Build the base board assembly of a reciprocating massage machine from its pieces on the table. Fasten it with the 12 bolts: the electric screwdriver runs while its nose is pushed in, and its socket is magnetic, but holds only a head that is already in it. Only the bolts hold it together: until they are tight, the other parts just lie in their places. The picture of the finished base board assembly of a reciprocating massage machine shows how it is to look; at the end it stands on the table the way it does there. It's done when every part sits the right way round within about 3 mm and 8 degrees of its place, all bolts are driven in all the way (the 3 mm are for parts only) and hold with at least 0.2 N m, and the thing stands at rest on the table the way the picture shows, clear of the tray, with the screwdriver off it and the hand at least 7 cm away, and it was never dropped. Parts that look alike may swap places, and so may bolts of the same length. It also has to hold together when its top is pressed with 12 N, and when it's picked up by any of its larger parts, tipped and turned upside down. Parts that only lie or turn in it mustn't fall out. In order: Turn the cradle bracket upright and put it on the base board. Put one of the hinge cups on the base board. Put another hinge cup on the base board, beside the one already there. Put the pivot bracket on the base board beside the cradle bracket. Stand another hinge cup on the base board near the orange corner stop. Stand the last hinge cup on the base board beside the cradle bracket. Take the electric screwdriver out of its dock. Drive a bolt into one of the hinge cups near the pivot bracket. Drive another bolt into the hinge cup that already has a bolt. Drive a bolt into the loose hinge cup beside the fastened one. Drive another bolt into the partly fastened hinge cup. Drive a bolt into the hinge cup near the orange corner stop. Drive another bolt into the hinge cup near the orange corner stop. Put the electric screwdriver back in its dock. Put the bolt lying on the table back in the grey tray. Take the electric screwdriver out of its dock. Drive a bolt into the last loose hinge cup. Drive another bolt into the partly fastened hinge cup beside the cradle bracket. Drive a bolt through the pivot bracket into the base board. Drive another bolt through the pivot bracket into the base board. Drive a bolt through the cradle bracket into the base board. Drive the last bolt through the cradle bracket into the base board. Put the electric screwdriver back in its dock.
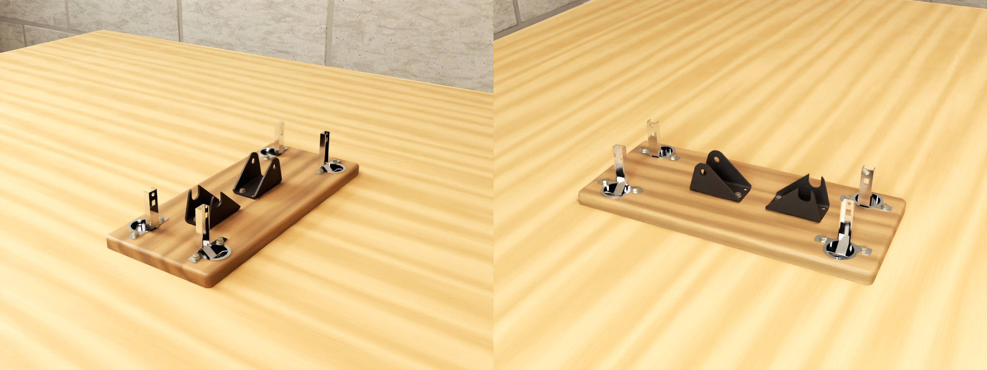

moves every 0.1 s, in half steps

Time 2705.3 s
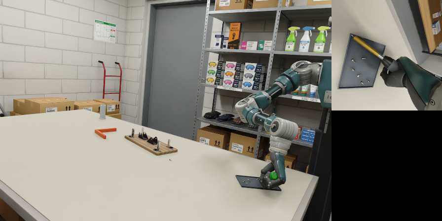C511 R593604462433574506564562454000t535564603i520538567m505537567r491533561l477532559e603548548

R506504493488490477500
R504498494
R503494492497498499500r498511495
R501490493
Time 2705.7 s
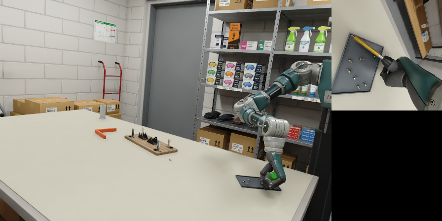C511 R594605461440580499572553455000t535564603i520538567m505537567r491534561l477532559e603548550

R499490492m500507493l501508490
R497490488
R498492490
hold
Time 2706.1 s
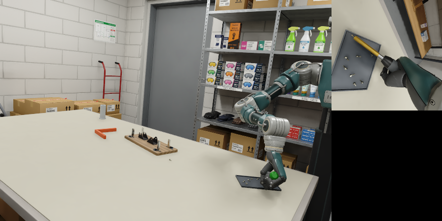C511 R593603458440580498572553455000t535564603i520538567m505537567r491534561l478533559e603547548

hold
hold
hold
hold
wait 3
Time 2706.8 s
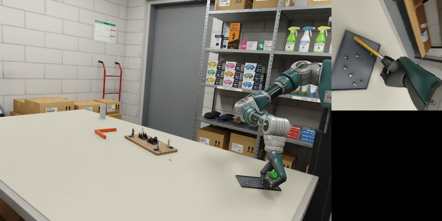C511 R593603458440580498572553455000t535564603i520538567m505537567r491534561l478533559e603547548

hold
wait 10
Rl500507491
Rm500507493
hold
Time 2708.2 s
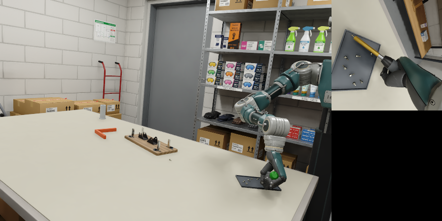C511 R593603458440580498572553455000t535564603i520538567m506537567r491534561l478533559e603547548

hold
Rr499511495
Rl500507490
hold
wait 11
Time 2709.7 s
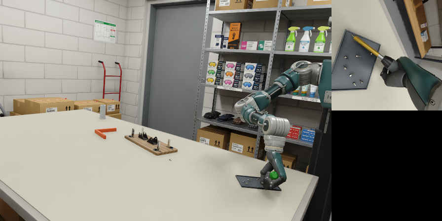C511 R593603458440580498572553455000t535564603i520538567m506537567r491534561l477532559e603547548

Ri501508489r498511496
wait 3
Rr499510494
hold
Rr499510493
hold
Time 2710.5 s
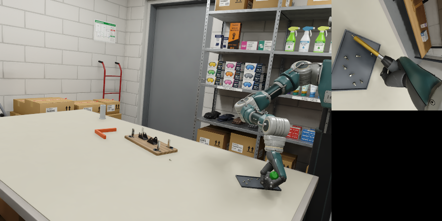C511 R593603458440580498572553455000t535564603i520538567m506537567r490534563l477532559e603547548

hold
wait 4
Rr499510493
Rl501507489
hold
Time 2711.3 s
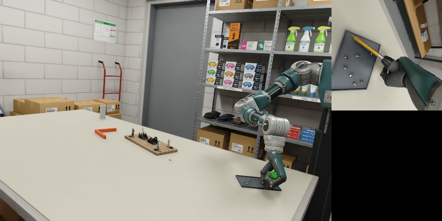C511 R593603458440580498572553455000t535564603i520538567m506537567r491534562l478532558e603547548

Rm500508494
hold
hold
Rr498510493l500508490
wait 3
Rr499510493
hold
Rm499507493
Ri500508489l500508491
hold
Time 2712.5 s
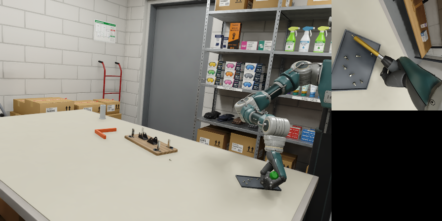C511 R593603458440580498572553455000t535564603i520538567m505537567r491533561l478532559e603547548

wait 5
Rm500507493r499511495
hold
hold
hold
Ri501508489
hold
hold
hold
hold
Rl500507490
Rr498511495
hold
hold
hold
hold
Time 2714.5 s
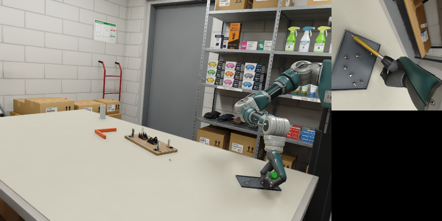C511 R593603458440580498572553455000t535564603i520538567m505537567r490534561l478533559e603547548

Rm500507493
hold
hold
hold
Rr499511495
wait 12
Rl501507489
hold
hold
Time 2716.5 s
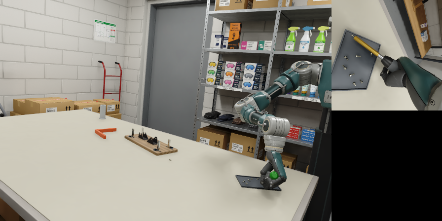C511 R593603458440580498572553455000t535564603i520538567m506537567r491534561l478532558e603547548

hold
hold
hold
hold
hold
Rl500507490
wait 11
Rr498511495
hold
hold
Ri500508488
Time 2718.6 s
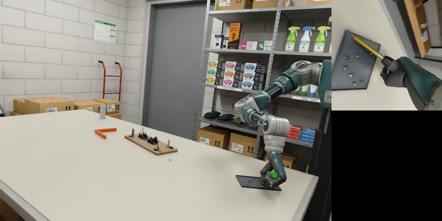C511 R593603458440580498572553455000t535564603i520538567m506537567r490534561l478532558e603547548

hold
hold
Rl500508491
hold
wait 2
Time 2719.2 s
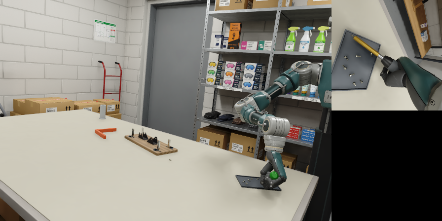C511 R593603458440580498572553455000t535564603i520538567m506537567r490534562l478533559e603547548

Rr499510493
Ri501508489
Rm499507493
hold
Rr499510493
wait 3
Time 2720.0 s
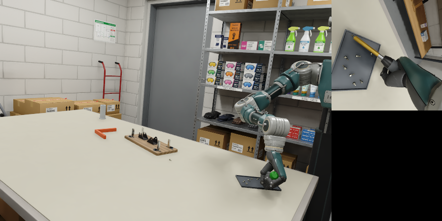C511 R593603458440580498572553455000t535564603i520538567m505537567r490534562l478533559e603547548

hold
Rm500507493
hold
Rl500507490
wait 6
Rr499511495
hold
hold
Rl501508490
hold
hold
hold
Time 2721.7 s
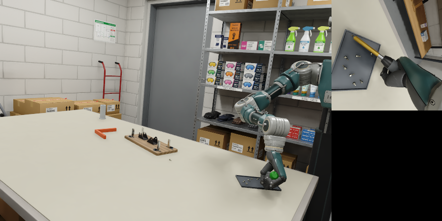C511 R593603458440580498572553455000t535564603i520538567m505537567r491534561l478533559e603547548

hold
Rl500507490
hold
hold
hold
hold
Rm500508493
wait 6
R503492501
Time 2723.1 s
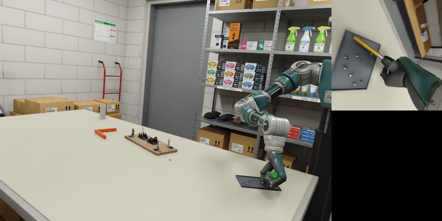C511 R593603458440580498572553455000t535564603i520538567m506537567r491534561l478533559e603547548

R503484501500502504500
R498474505498504512500
R490462513497506519500
R476456525495508524500
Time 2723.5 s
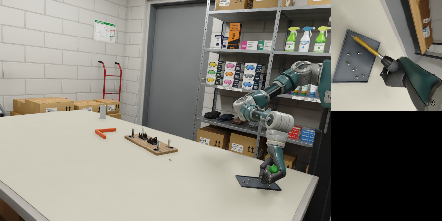C511 R591598460434575499566558452000t535564603i520538567m506537567r491534561l478533559e601546550

R458458540495510524500r498511495
R445462549496510526500
R439462552494512527500
R440464554494512527500
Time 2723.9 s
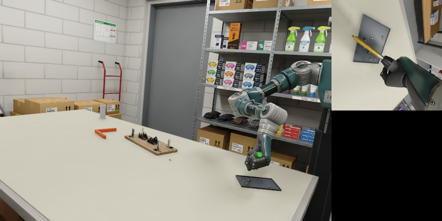C511 R577588471419558502547568443000t535564603i520538567m506537567r490534561l478533559e597542560

R441466555494512527500
R444466557494514527500
R446466558492514527500
R447466559491514525500
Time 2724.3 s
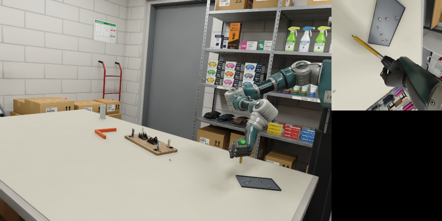C511 R564580484409541508527572436000t535564603i520538567m506537567r490534561l478533559e595538572

R447466559493516525500
R447466559493516525500
R447470559492516523500r499511495
R448470561490516524500
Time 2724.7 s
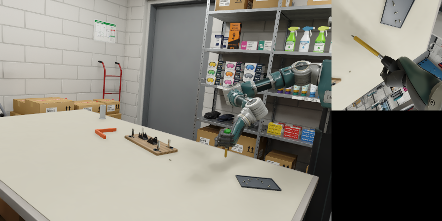C511 R551573497405525517506570429000t535564603i520538567m506537567r491534561l478533559e594534583

R449470563490516524500m500507493
R450470562490518524500
R450470560490518522500
R450472560490518522500
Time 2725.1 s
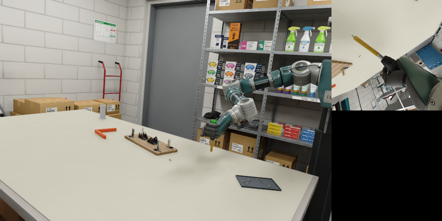C511 R539566511405510528484564425000t535564603i520538567m506537567r491534561l478533559e594529593

R451472564490520522500
R451474569490520522500
R449472569490520522500l500507489e501474528
R447472570487522521500
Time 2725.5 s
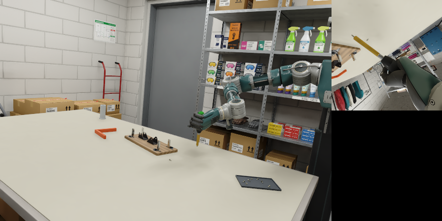C511 R528560527409497542463553424000t535564603i520538567m506537567r491534561l478532558e595524600

R446472573485524521500
R448474577485524521500
R448476577484524520500l500507490
R449482574484524520500
